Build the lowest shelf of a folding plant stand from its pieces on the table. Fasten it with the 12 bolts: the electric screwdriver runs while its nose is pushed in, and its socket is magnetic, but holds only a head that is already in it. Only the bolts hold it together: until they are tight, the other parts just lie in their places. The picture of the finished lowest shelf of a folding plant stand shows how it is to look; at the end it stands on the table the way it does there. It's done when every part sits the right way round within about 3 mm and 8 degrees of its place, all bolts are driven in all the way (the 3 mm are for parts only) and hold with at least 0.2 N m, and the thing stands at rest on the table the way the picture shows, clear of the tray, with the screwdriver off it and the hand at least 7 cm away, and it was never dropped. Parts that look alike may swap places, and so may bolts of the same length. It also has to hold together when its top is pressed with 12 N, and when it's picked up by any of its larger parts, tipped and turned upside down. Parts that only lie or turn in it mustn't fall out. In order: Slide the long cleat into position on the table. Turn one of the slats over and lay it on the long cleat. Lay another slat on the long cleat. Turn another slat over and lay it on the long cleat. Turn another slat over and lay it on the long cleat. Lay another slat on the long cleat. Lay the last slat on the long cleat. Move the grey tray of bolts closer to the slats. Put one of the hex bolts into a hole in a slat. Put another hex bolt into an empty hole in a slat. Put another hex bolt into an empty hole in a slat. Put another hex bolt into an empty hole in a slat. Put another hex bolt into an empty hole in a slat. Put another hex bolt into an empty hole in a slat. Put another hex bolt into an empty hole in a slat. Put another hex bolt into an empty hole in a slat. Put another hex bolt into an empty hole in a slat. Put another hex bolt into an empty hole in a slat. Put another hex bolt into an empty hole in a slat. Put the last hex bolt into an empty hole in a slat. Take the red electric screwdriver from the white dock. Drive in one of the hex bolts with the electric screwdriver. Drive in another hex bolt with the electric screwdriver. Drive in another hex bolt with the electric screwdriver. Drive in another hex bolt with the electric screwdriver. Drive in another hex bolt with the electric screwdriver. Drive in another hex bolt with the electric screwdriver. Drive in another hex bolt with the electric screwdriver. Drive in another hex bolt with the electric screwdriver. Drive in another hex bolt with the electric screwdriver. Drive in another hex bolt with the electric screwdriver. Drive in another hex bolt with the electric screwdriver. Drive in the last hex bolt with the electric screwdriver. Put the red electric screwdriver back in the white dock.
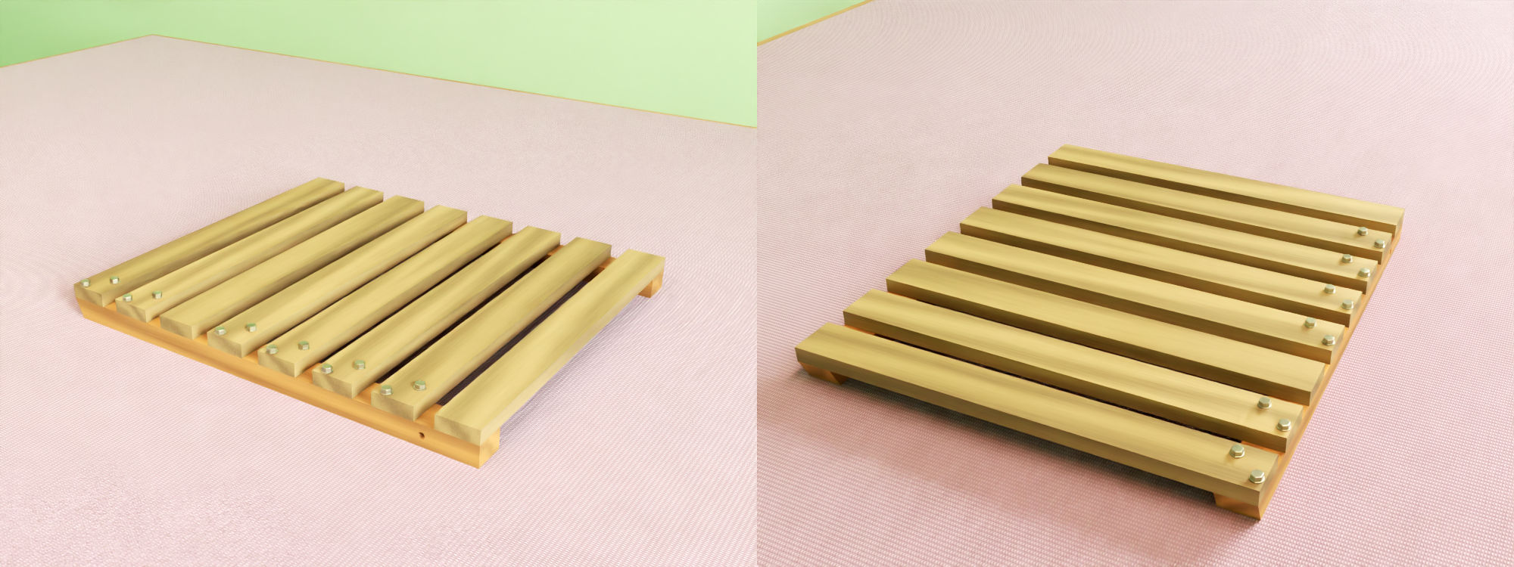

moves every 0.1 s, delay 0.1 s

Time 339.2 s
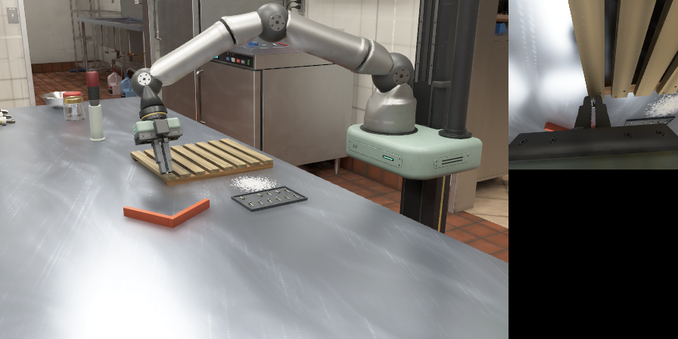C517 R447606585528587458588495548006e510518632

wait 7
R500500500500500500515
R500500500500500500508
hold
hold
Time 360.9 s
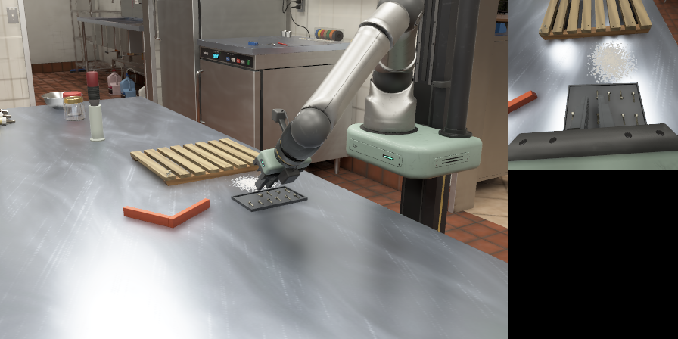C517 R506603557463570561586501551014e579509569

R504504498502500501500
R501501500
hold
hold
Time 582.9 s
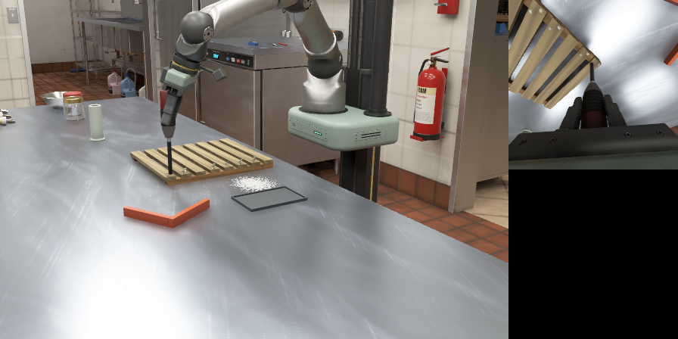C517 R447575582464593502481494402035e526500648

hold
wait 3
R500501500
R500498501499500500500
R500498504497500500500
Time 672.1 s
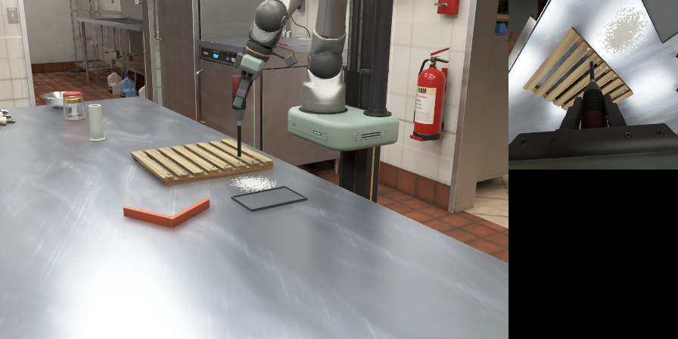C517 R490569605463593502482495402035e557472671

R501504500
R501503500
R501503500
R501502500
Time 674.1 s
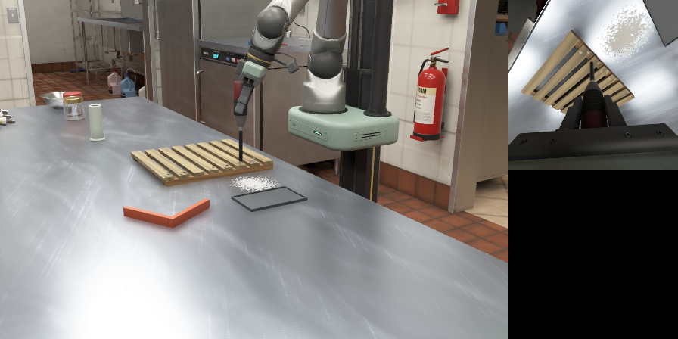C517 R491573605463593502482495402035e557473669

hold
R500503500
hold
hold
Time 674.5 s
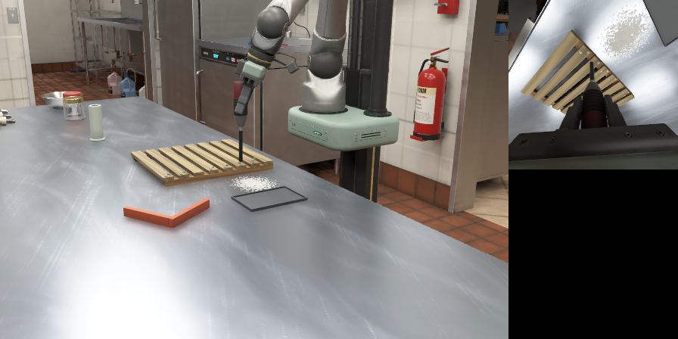C517 R491573605463593502482495402035e557473669

R500504500
R500505500
hold
R500504500
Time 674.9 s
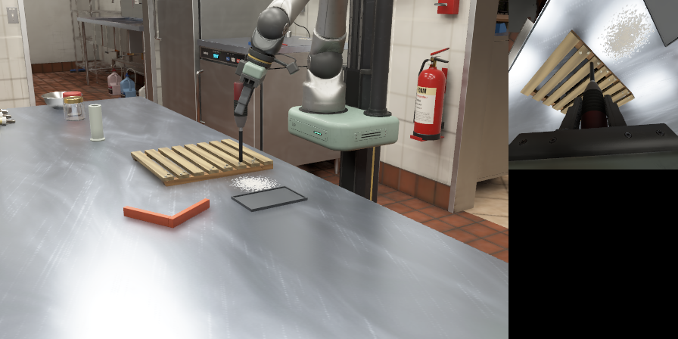C517 R491573605463593502482495402035e557473669

hold
R500504500
R500505500
hold
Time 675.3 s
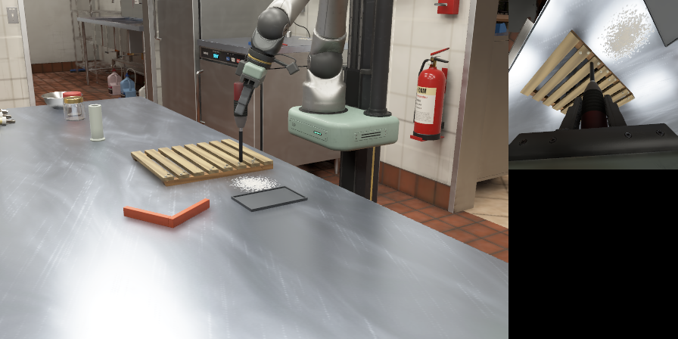C517 R491574605463593502482495402035e557473669

hold
hold
R500505500
hold
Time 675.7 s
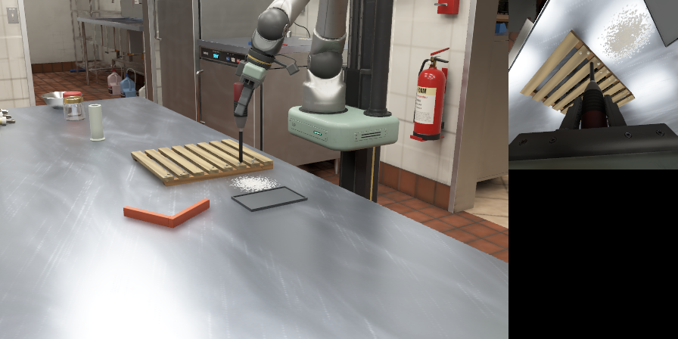C517 R491574605463593502482495402035e557473669

hold
hold
hold
hold
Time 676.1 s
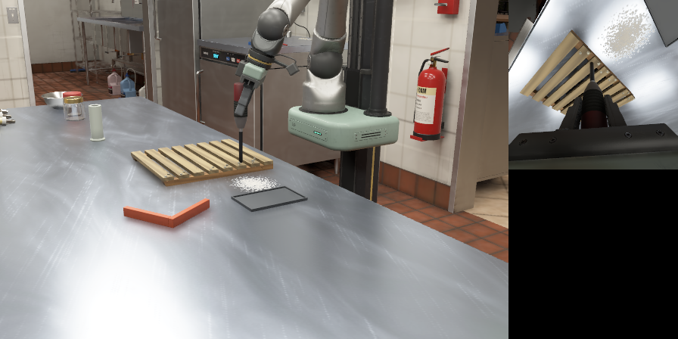C517 R491574605463593502482495402035e557474669

hold
hold
hold
R500504500
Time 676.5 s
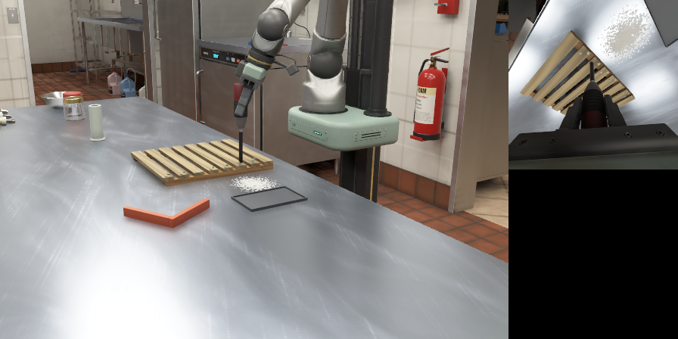C517 R491574605463593502482495402035e557474669

R500505500
hold
hold
hold
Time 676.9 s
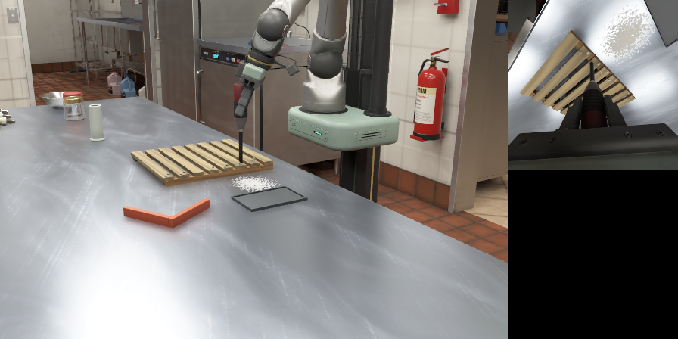C517 R491574605463593502482495402035e557474669

R500505500
hold
R500505501
hold
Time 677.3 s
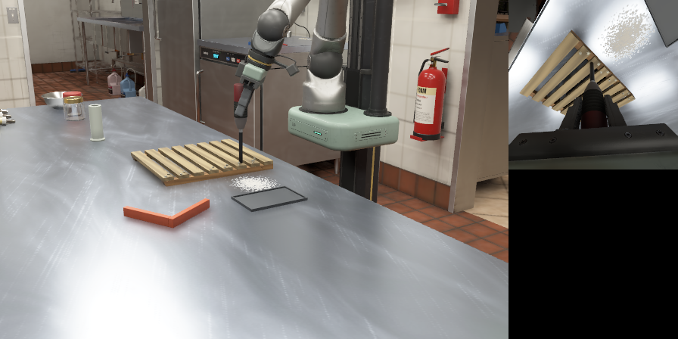C517 R491574605463593502482495402035e557474668

hold
R500505500
hold
R500505500
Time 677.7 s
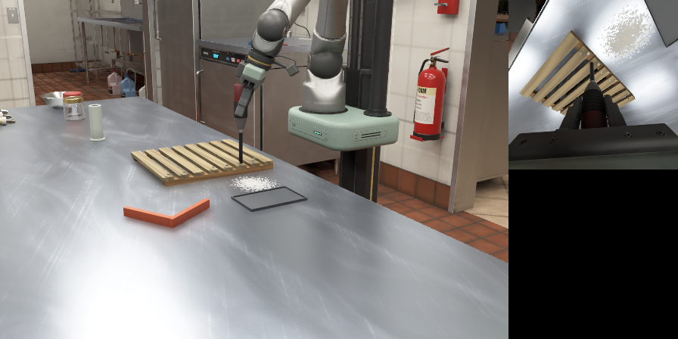C517 R491575605463593502482495402035e557474669

hold
hold
hold
R500506500
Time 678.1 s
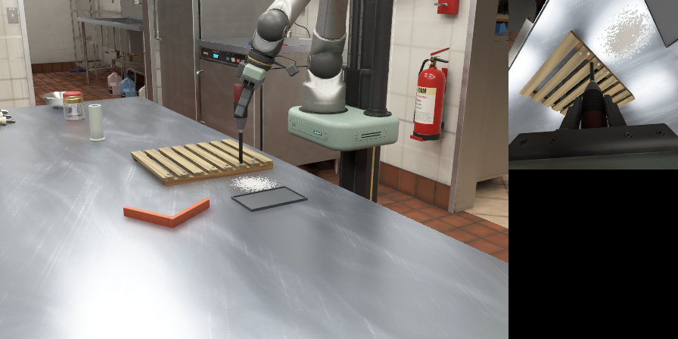C517 R491575605463593502482495402035e557474669

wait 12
R500503500
R500500500
R499498498502501499500
R499498494505501499500
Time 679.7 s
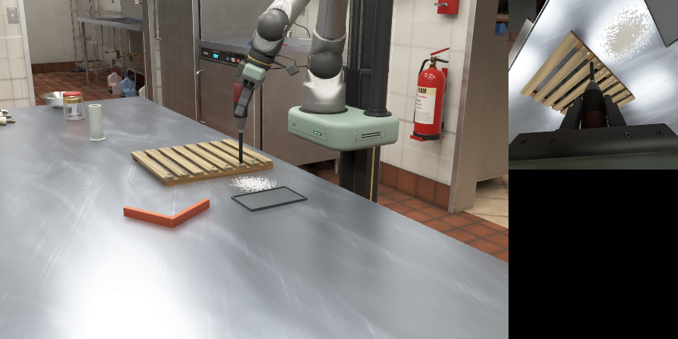C517 R491574605463593502482495402035e557474669

R498500487510500498500
R496501481515500498500
R495503478517500497500
R495505478516499498500
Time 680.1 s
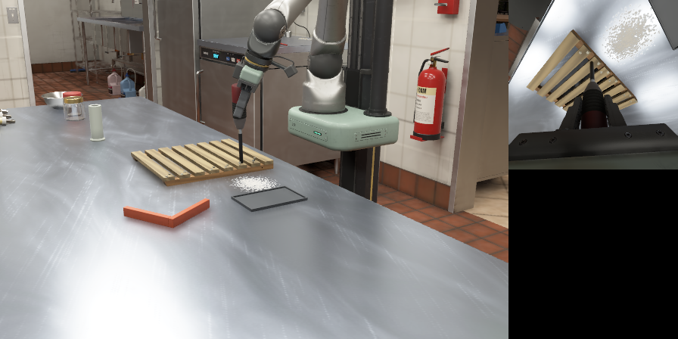C517 R490574600466592518481512403035e555481659

R496505479515499499500
R496506481514499499500
R496504486510499499500
R497500492505500500500
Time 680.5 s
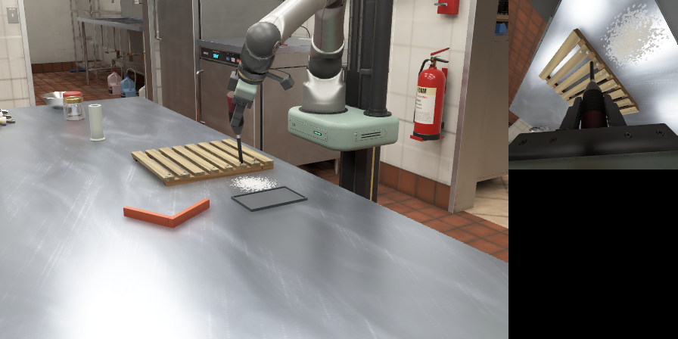C517 R488578592470586541482537409035e549499643

R499493499500500501500
R502486505496500501500
R503483510490500502500
R504484514484500503500
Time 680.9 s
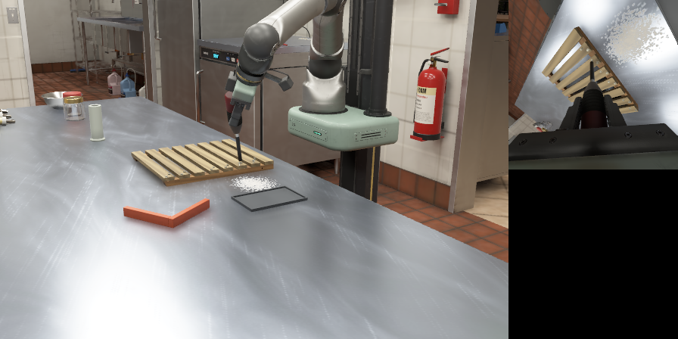C517 R488575591470585542482539410035e548500642

R504487516482500503500
R504490516482500503500
R503495515482500503500
R503498516482500503500
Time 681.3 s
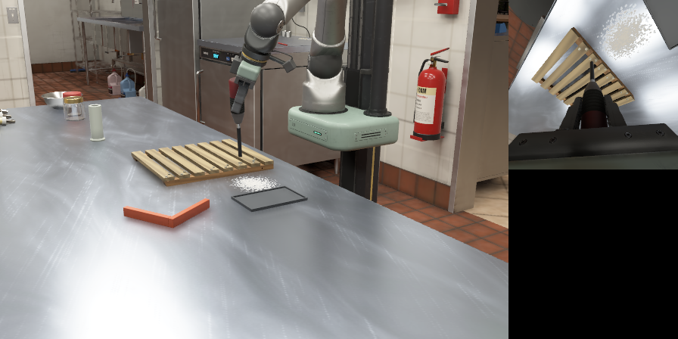C517 R489569597466592519481513403035e554482658

R502499511488500502500
hold
hold
hold
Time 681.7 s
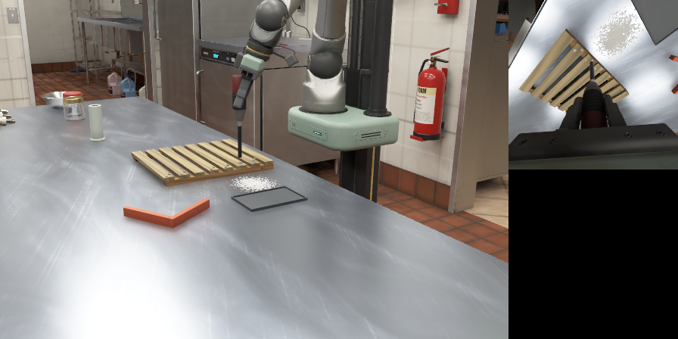C517 R490568601463593502481495402035e556474669

hold
hold
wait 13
R501501500
R501504499
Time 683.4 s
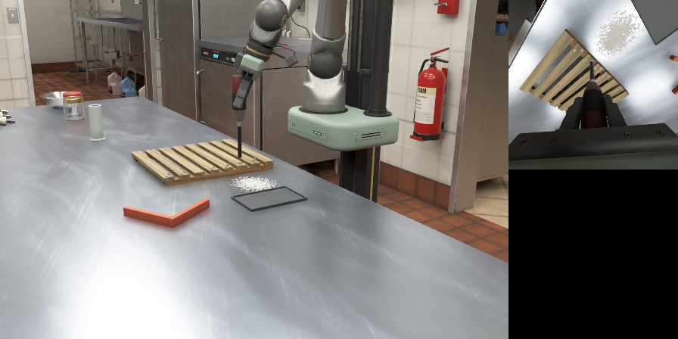C517 R490568601463593503481495402035e556474668

R501505499
R500504500
R500504500
R500504500
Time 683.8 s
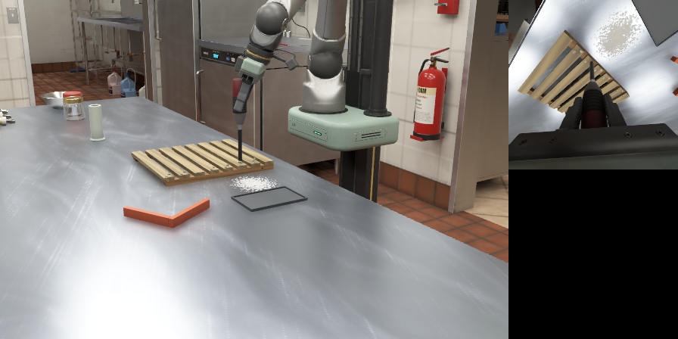C517 R490571601463593502481495402035e556474667

R500503500
R500503501
R500503500500500500500
R500503500
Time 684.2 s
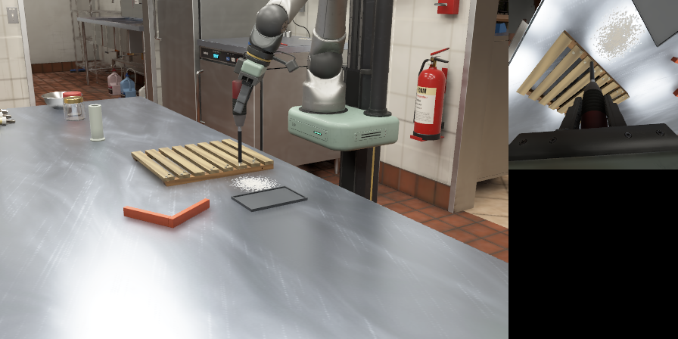C517 R490572601463593502481495402035e556475667

hold
R500503500
R500504500
hold
R500505501
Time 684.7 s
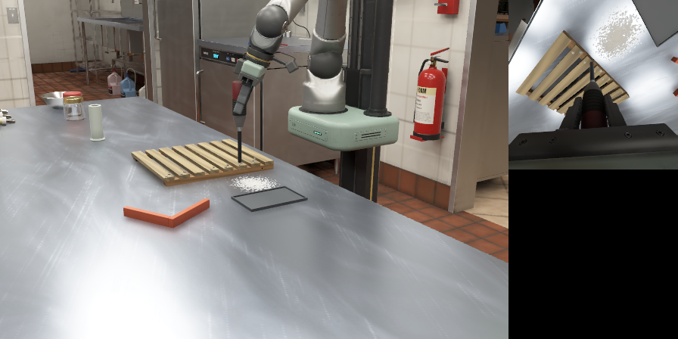C517 R490572600463593502481495402035e556475667

hold
R500505500
R500505500
hold
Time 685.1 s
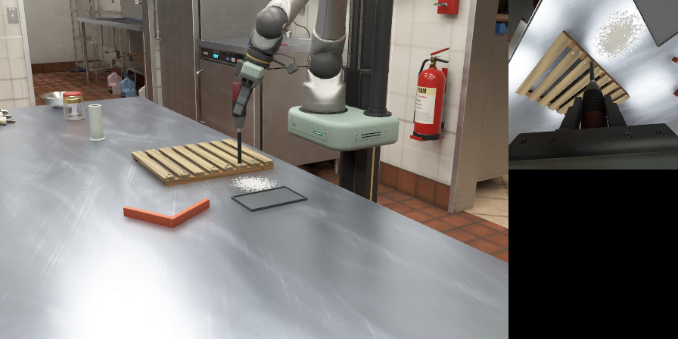C517 R490573601463593502481495402035e556475666

hold
hold
hold
hold
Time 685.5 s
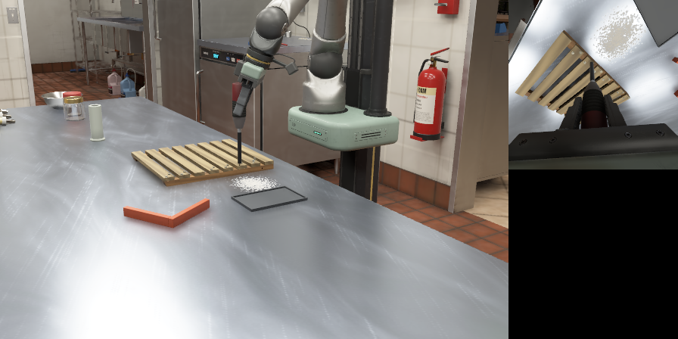C517 R490573601463593502481495402035e556475666

hold
hold
hold
hold
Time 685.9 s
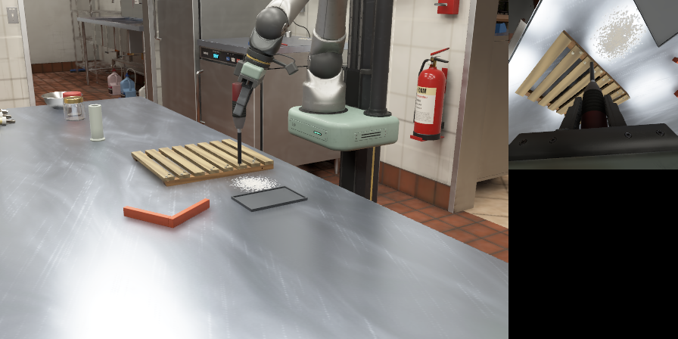C517 R490573601463593502481495402035e556475666

hold
R501504500
R501505500
R500505500
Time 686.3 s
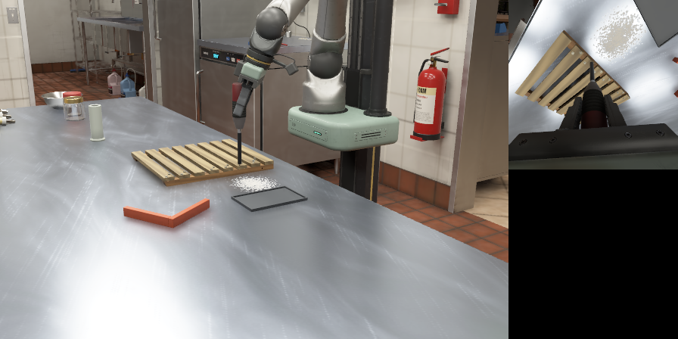C517 R490573601463593502481495402035e556475666

hold
hold
R501504500
hold
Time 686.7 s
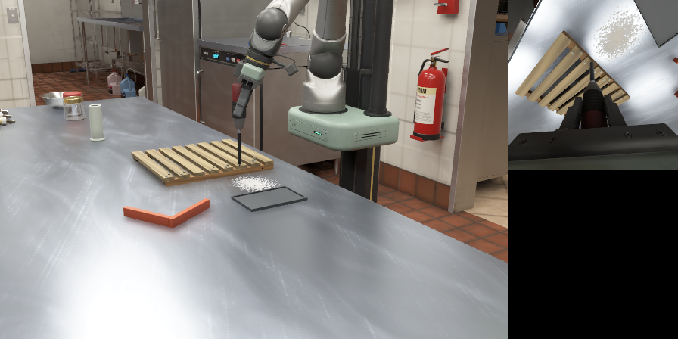C517 R490574601463593502481495402035e556475666

hold
hold
hold
hold
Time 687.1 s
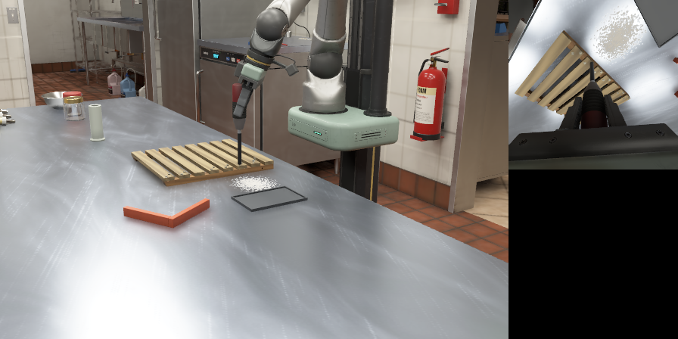C517 R490574601463593502481495402035e556475666

R500504500
hold
R500504500
hold
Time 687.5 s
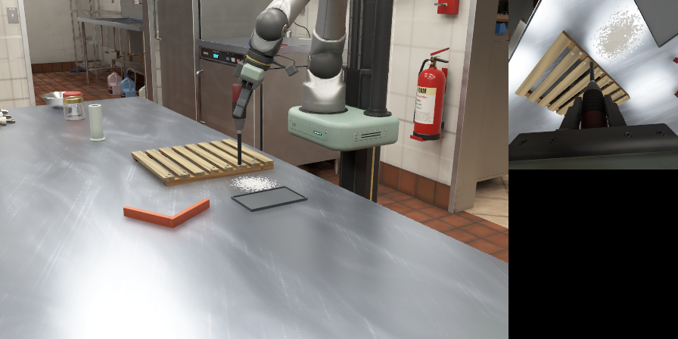C517 R490574601463593502481495402035e556475666

R500504500
hold
R500504500
hold
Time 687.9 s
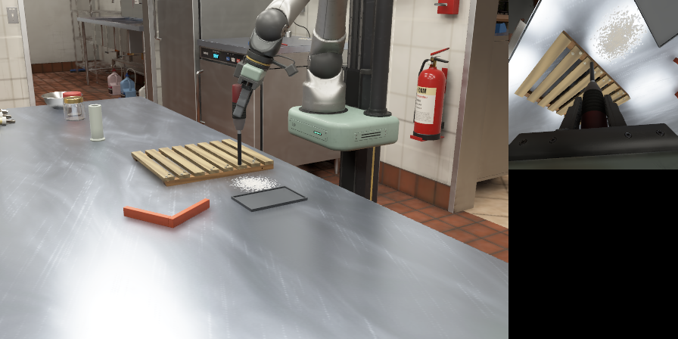C517 R490574601463593502481495402035e556476666

R500505500
hold
hold
hold
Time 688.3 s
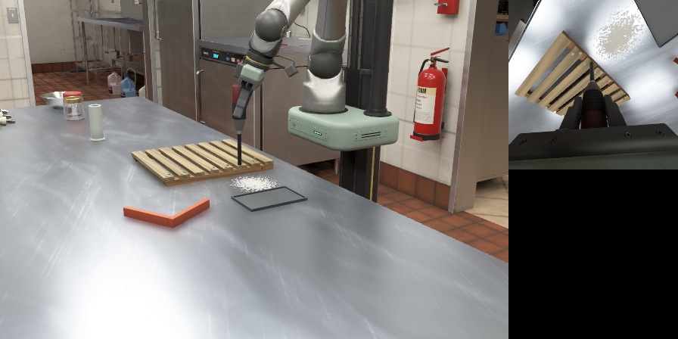C517 R490574601463593502481495402035e556476666

hold
hold
hold
R500505500
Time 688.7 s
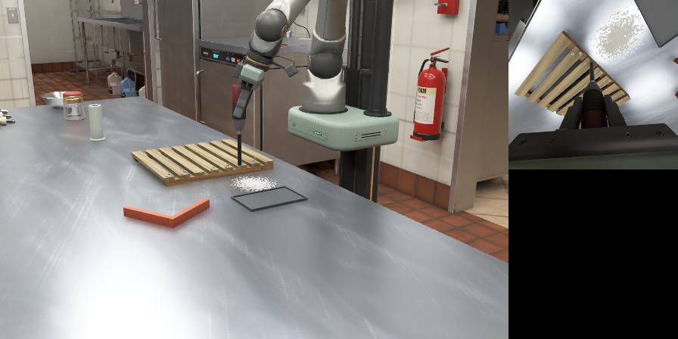C517 R490574601463593502481495402035e556476666

hold
hold
hold
hold
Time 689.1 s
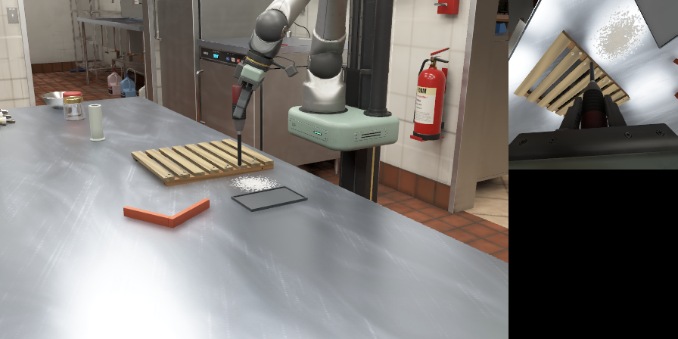C517 R490575601463593502482495402035e556476666

hold
R500505500
hold
hold
R500506500
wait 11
R500505500
R500502500
R500500499501500500500
R500498495503500499500
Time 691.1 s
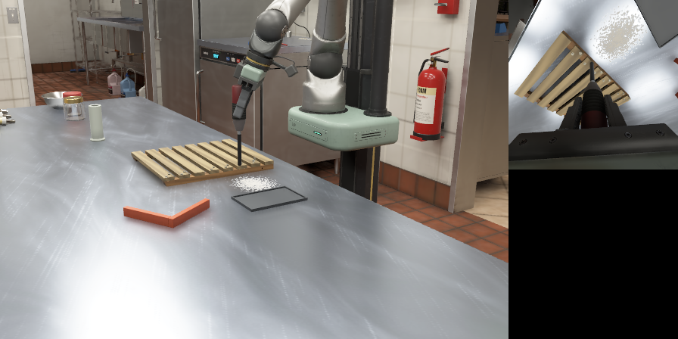C517 R490574600463593502481495402035e556476666

R499499490508500499500
R498501483513500498500
R496502479516500497500
R495504478516500497500
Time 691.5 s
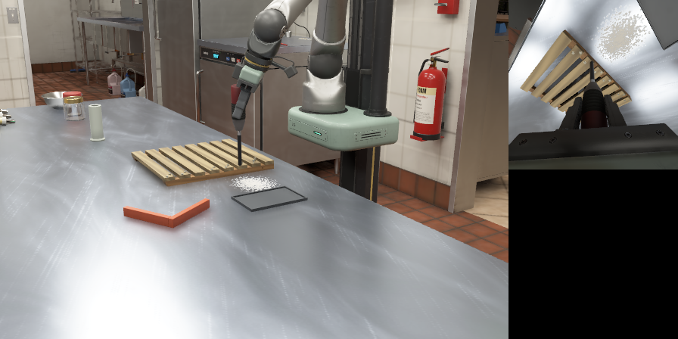C517 R489574597465593515481508402035e554482658

R495505479515499498500
R495506480514499499500
R496505483512499499500
R497502488508500500500
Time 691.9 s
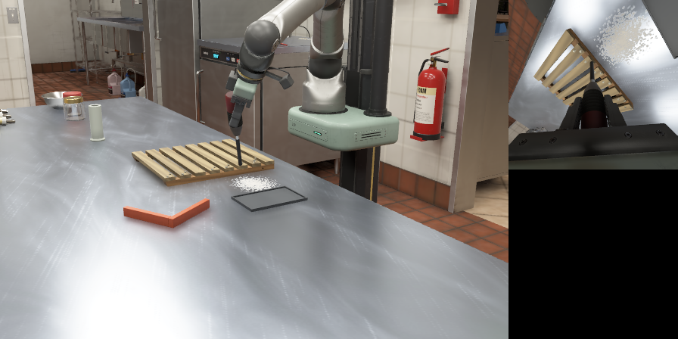C517 R488577588470587538482535408035e547501642

R499497495503500501500
R500489503498500501500
R503483511493500501500
R510482522487500502500
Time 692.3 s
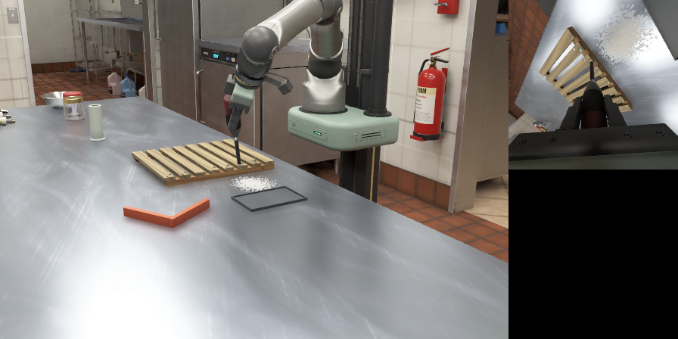C517 R487576586470585544482540410035e545506639

R517485531483500503500e532441544
R521489537482500504500
R521493538482500503500
R520497538483500503500
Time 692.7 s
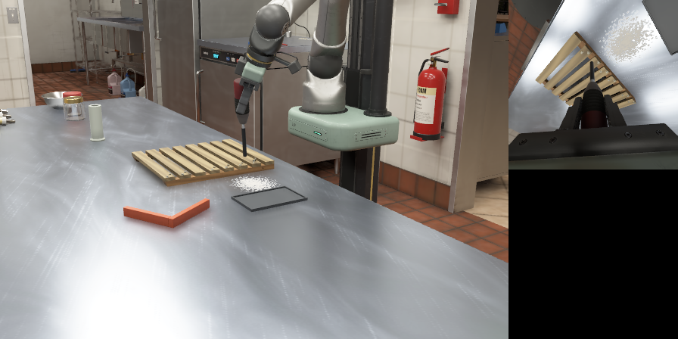C517 R493570597466591522481516403035e557482657

R517500533485500502500
R510501518492500501500
hold
R500500500
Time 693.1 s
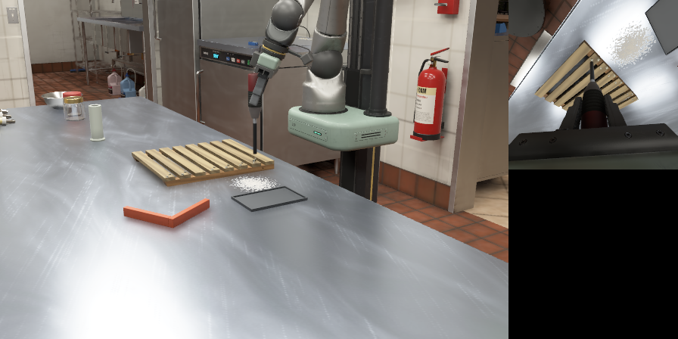C517 R500568610463593502481494402035e561468678

R500499501500500500500
R500499500
hold
hold
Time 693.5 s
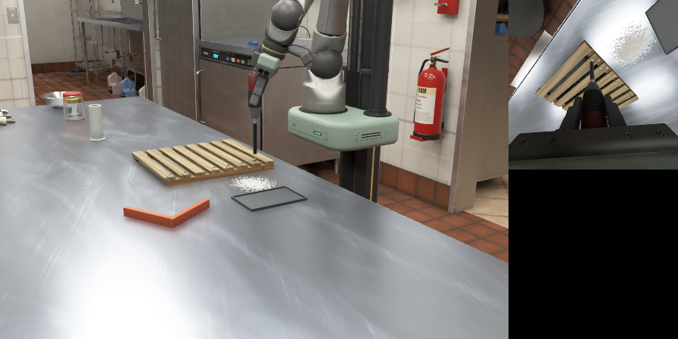C517 R500569610463593502481495402035e561468678

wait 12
R500501500
R501504499
R501505499
R501504500
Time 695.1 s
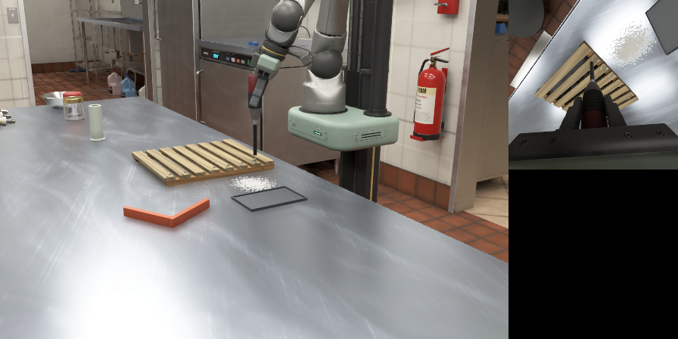C517 R500570610463593502481495402035e561469677

R500503500
R500503500
R500502500
R500502500
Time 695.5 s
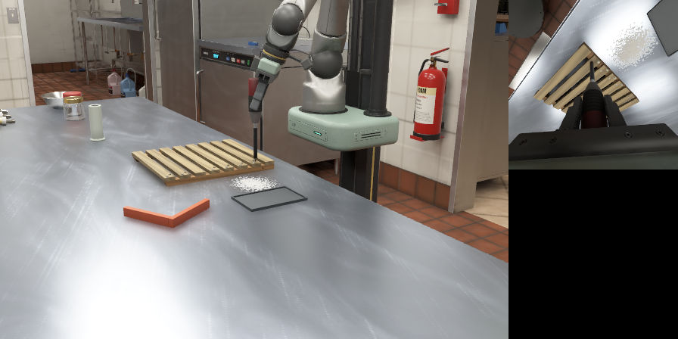C517 R500572610463593502481495402035e561469676

R500501500
R500502500
R500503500
hold
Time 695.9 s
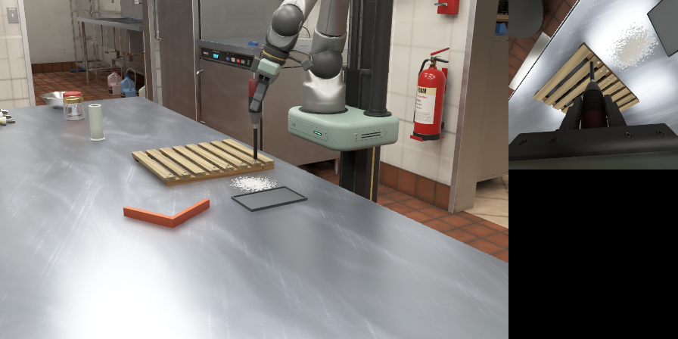C517 R500572610463593502481495402035e561469676

R500503500
hold
R500503500
R500504500
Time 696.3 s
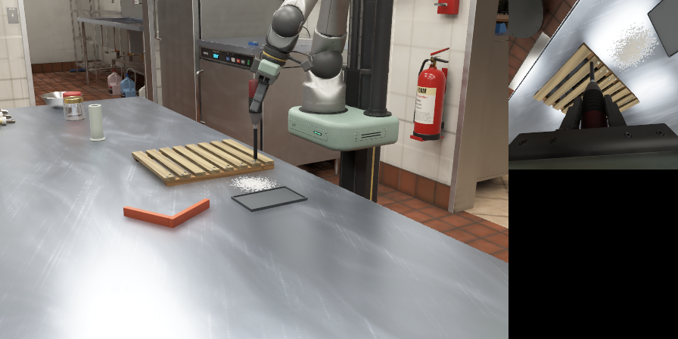C517 R500572610463593502481495402035e561469676

hold
R500504500
R500504500
hold
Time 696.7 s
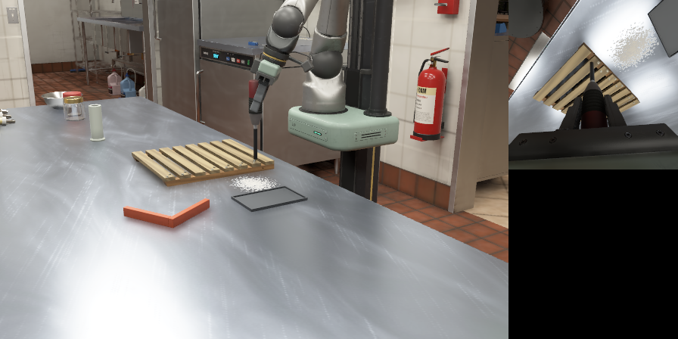C517 R500573610463593502481495402035e561470675

hold
hold
hold
hold
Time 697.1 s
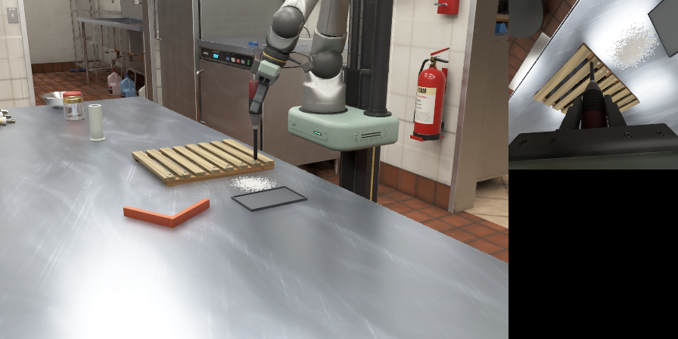C517 R500573610463593502481495402035e561470675

hold
hold
hold
R500504500
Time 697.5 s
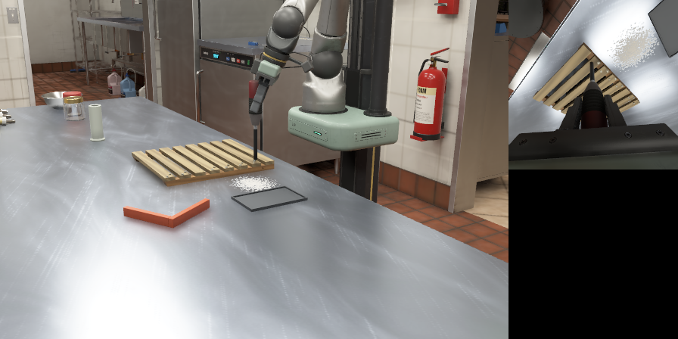C517 R500573610463593502481495402035e561470675

hold
R500505500
hold
hold
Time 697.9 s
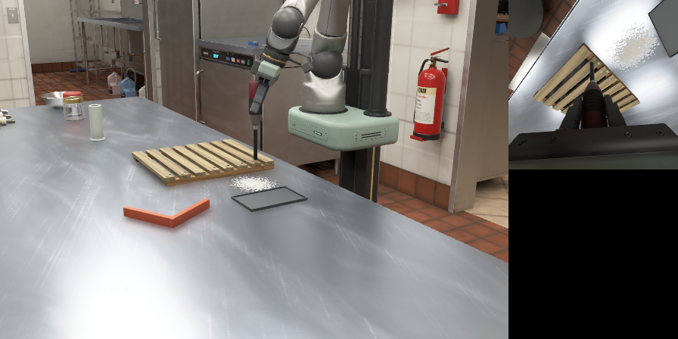C517 R500573610463593502481495402035e561470675

R500504500
hold
R500505500
hold
